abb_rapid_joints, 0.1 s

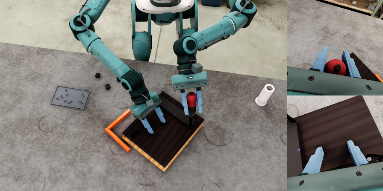R joints 76 35 -85 74 -100 45 0, 652 -137 826, 49 39 -78, 63 -78 0, 56. L joints 90 -1 -83 59 -145 71 61, 699 -29 1003, 83 5 -56, -2 -99 -12, 34. Torso joints 310. Base. Camera 1154 -239 1830, -54 6 -84, 10 100 0
T_ROB_R: MoveAbsJ [76.0,35.0,-85.0,73.7,-100.2,45.2,-0.1], vmax, fine, tool0;
T_ROB_R: g_MoveTo 55.8;
T_ROB_L: MoveAbsJ [90.2,-0.7,-83.1,59.1,-144.7,71.5,60.6], vmax, fine, tool0;
T_ROB_L: g_MoveTo 33.5;
Set_torso [309.7];
Set_base [0.0,0.0,0.0];

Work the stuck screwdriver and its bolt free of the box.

T_ROB_R: MoveAbsJ [75.0,34.0,-85.8,71.8,-99.9,45.4,-1.2], vmax, fine, tool0;
T_ROB_R: g_MoveTo 56.1;
T_ROB_L: MoveAbsJ [90.2,-1.9,-82.4,56.5,-143.6,70.5,59.6], vmax, fine, tool0;
T_ROB_L: g_MoveTo 9.6;
Set_base [0.1,0.0,0.0];
